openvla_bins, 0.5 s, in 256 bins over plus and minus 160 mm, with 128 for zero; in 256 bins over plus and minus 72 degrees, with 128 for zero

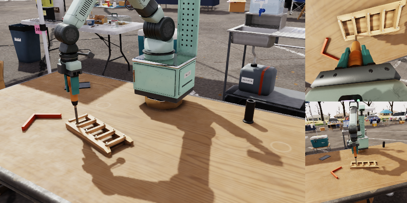R -320 -46 1160, 0 92 39, 69 28 -67, 34. Camera 616, 0 -92 -40

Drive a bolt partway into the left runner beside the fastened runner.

128 130 128 128 128 128 0
